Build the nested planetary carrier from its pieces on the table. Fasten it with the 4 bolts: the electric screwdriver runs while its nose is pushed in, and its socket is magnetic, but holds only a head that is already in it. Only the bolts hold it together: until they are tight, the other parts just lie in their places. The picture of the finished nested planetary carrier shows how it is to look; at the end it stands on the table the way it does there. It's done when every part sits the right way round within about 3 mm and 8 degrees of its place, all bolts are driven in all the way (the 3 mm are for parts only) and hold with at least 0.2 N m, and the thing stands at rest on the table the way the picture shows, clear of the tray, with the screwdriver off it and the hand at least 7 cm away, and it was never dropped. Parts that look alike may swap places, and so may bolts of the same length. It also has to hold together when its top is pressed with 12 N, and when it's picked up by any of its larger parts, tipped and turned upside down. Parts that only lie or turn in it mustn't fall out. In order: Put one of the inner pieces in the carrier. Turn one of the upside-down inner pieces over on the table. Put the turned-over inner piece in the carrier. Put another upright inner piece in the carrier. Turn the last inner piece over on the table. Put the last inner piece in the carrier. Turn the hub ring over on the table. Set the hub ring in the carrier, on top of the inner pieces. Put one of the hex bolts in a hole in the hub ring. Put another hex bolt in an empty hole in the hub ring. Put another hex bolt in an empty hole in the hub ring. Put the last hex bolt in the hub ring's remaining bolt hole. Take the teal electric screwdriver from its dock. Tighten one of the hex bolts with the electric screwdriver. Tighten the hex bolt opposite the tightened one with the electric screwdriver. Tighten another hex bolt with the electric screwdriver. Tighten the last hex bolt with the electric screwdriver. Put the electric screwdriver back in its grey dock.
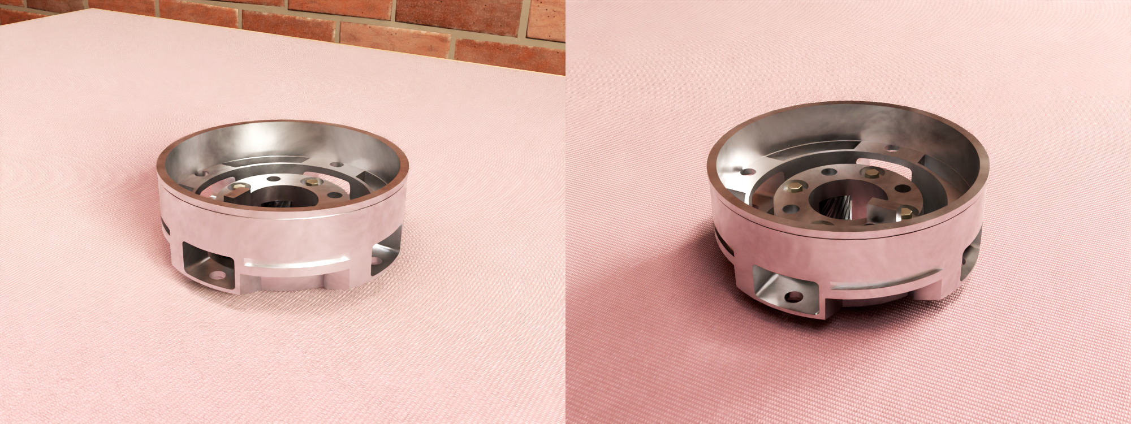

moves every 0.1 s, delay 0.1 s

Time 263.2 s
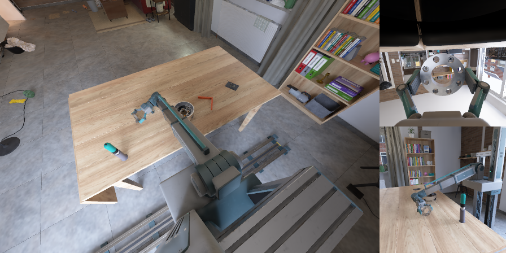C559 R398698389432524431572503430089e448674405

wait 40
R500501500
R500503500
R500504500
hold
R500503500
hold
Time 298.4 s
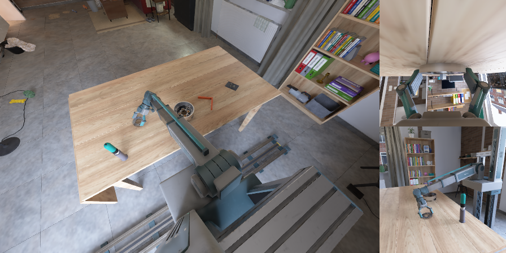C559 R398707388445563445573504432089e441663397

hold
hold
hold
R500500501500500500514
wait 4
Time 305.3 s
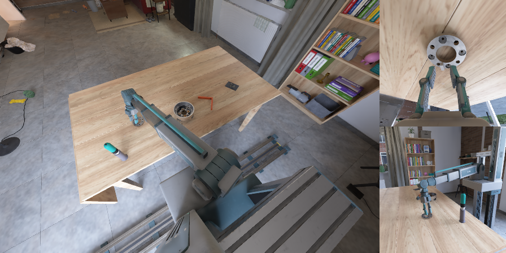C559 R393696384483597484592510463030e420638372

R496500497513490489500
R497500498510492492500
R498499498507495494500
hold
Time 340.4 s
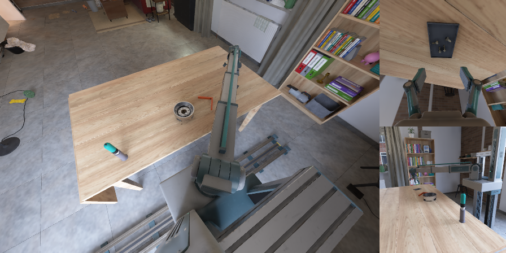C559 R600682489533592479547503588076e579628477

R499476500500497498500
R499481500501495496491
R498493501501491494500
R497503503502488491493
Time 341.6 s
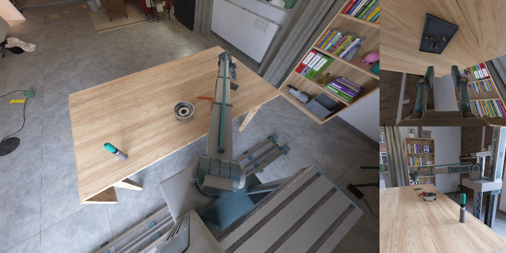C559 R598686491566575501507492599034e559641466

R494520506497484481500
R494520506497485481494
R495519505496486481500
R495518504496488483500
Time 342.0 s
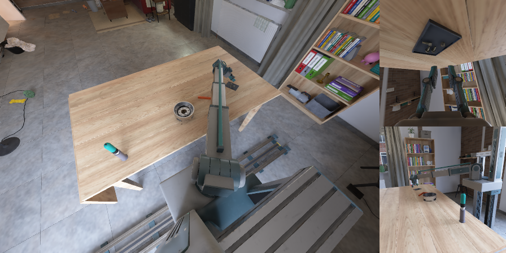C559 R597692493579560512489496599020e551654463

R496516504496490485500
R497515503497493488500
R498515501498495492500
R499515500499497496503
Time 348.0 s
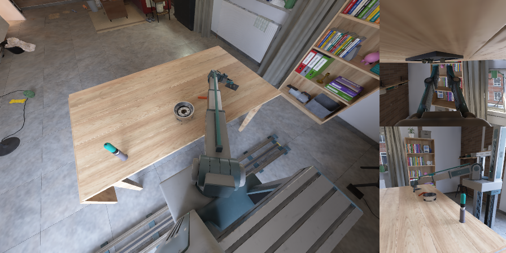C559 R596701494587545519477504597017e547668460

R500506500500497500500
R500507500
R500507500
R500507500
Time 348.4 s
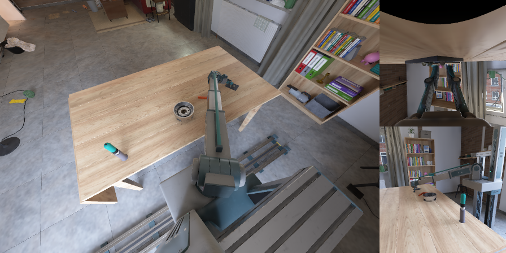C559 R597703494587545522474504597017e547670459

R500505500
R500504500
R500503500
R500503500
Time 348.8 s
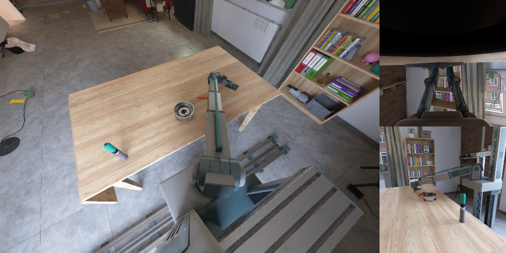C559 R597705494587545522474504596017e547671459

R501503500
R501503500
R501504500
R500500500500500500491
R500500500500500500491
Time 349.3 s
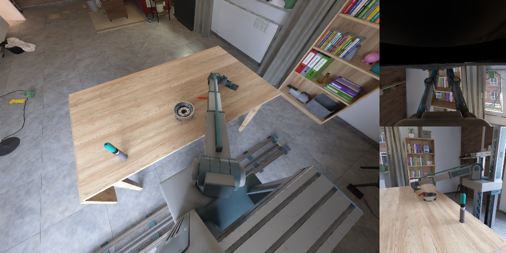C559 R597705494587545522474503596017e547672459

R500500500500500500491
hold
R500500500500500500494
R500500500500500500494
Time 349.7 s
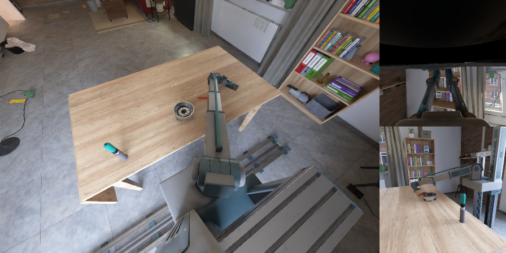C559 R597705494587545522474503596011e547672459

R500500500500500500495
hold
hold
hold
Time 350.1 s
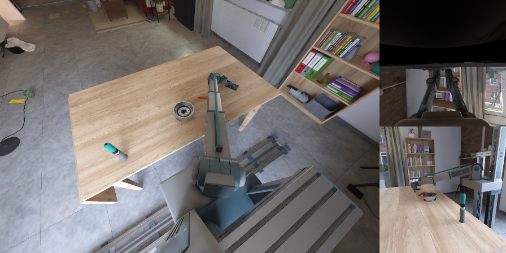C559 R597705494587545522474503596011e547672459

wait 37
R500496500
R499491499
R495481496498500502500
R490471491497499503500
R480466481493498506500
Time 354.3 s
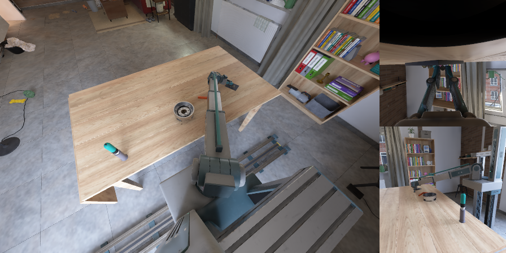C559 R596702493586546522474504596011e546666458

R470465472490496509500
R461466464488495512500
R456467459487494513500
R452469457487494514500
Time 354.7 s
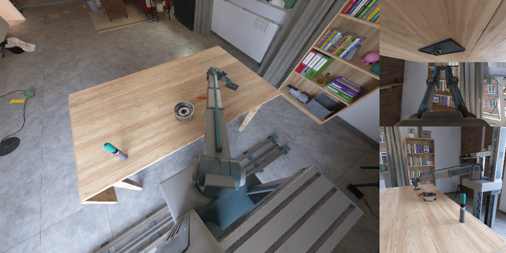C559 R586690484581556520469511594011e540651449

R450473456486493514500
R449479454486493515500
R450483452486493515500
R449488450487492515500
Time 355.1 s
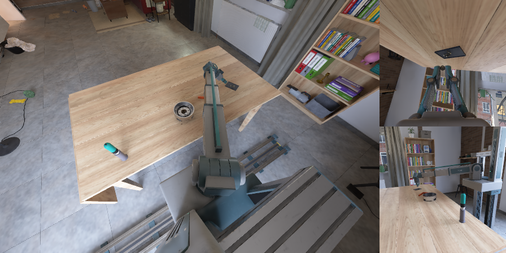C559 R571681469569570516460520589011e532637436

R448492451488492515500
R447496451488491515500
R446499453488491515500
R445501452489491515500
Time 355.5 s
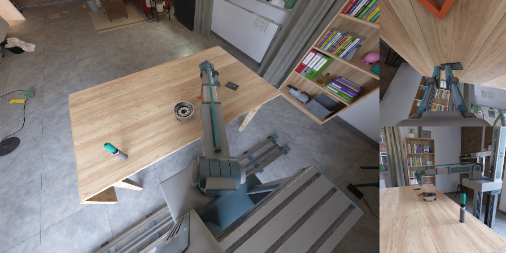C559 R555678454556582511448524582011e525629423

R446503452489491516500
R447503451490491516500
R447503451490491516500
R447502450491490516500
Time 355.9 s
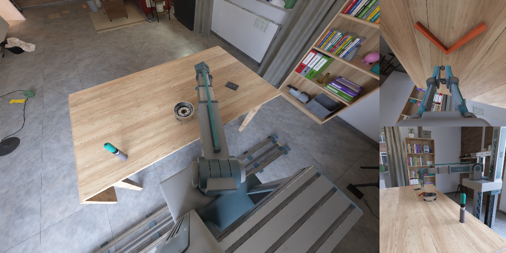C559 R539678438541591506436523573011e518625411

R446503449491490516500
R446504448491490516500
R446506449492490517500
R447507450492490517500
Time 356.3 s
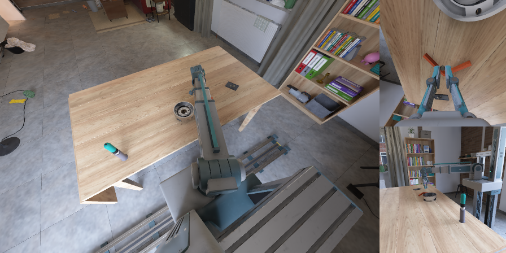C559 R522679422524597501425518563011e512624398

R448507451493490517500
R453506456494491516500
R458506462495492514500
R467505471496494511500
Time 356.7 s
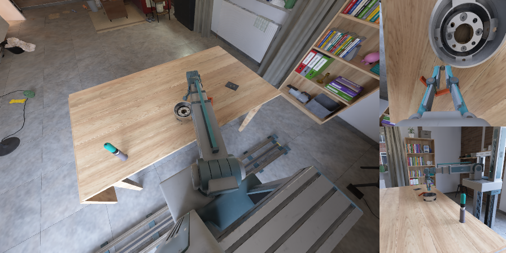C559 R507681407507600495416508553011e507625386

R476504479497495508500
R485502488
hold
hold
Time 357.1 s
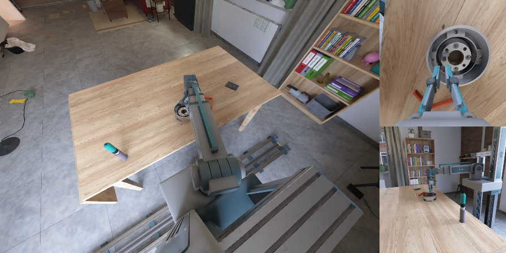C559 R499682400499600492413503549011e505625383

hold
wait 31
R500502500
R500504500
R500506500
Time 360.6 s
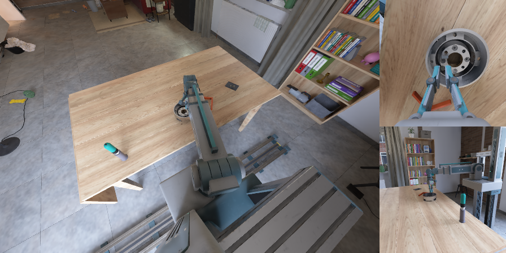C559 R499682400498600492413502549011e505626383

R500507500
R500507500
R500507500
R500507500
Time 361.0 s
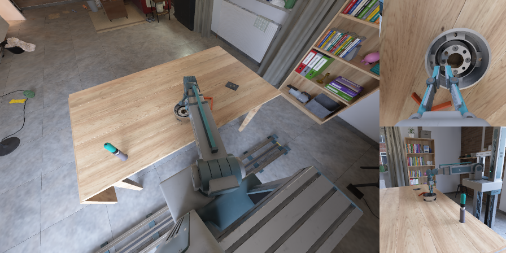C559 R499684400498600492413503549011e505628383

R500507500
R500507500
R500507500
R500507500
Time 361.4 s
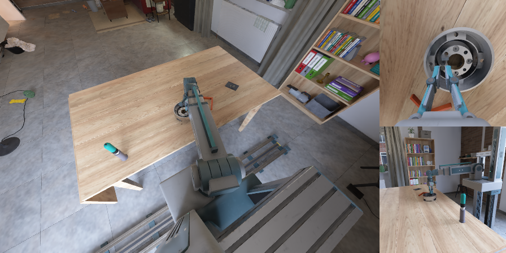C559 R499686400498600492413502549011e505630383

R500507500
R500507500
R500507500
R500508500
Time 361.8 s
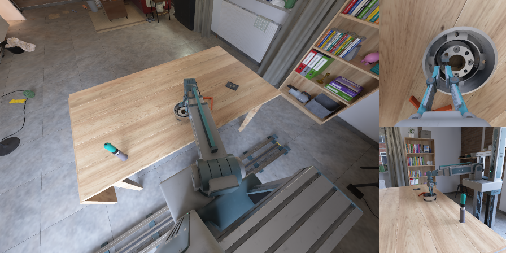C559 R499689400498600492413503549011e505631383

R500507500
R500507500
R500506500
R500506500
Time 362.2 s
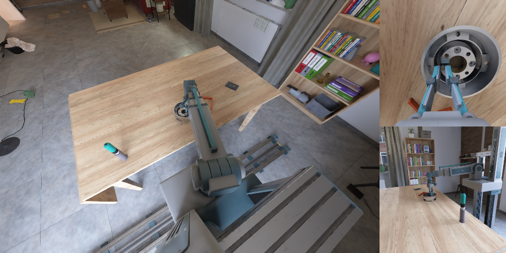C559 R499691400498600492413502549011e505633383

hold
R500504500
R500503500
R500503500
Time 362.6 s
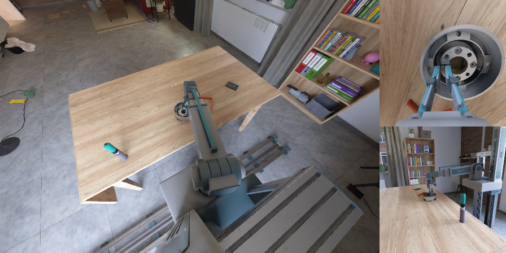C559 R499692400498600492413502549011e505634383

R500503500
hold
R500503500
hold
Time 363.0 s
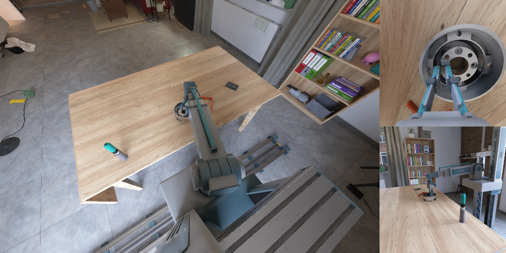C559 R499693400498600492413502549011e505635383

hold
hold
R500500500
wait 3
R500500500500500500514
R500500500500500500505
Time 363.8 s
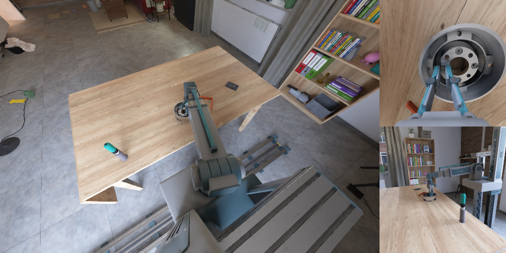C559 R499694400498600492413502549011e505635383

hold
hold
hold
hold
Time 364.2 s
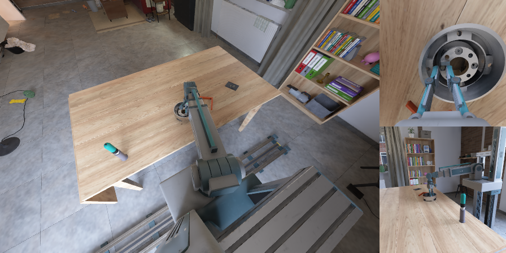C559 R499694400498600492413502549016e505635383

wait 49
R500498500
R500493500
R499485499
R499473500
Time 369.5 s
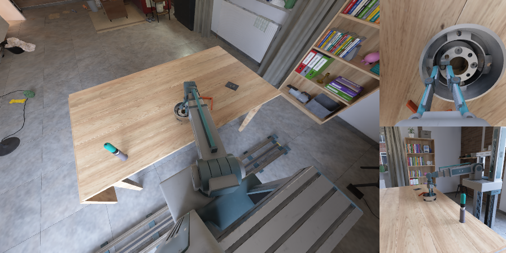C559 R499692400498600492413502549016e505634383

R500461501500502500500
R505450505500506500500
R510445510499511499500
R517446515499516498500
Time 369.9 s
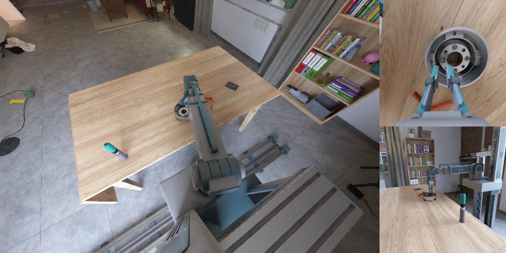C559 R500678401498600492415503553016e506622384

R523449519499520498500
R526450520499523498500
R528450520499525498504
R528449521499526497500
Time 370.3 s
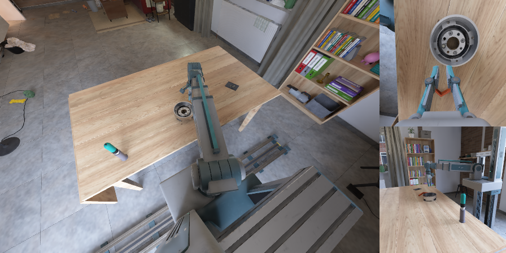C559 R507661407498600492430505571016e512609389

R529448522499526497500
R529448523500526497500
R530449523500526497500
R531452524500526498500
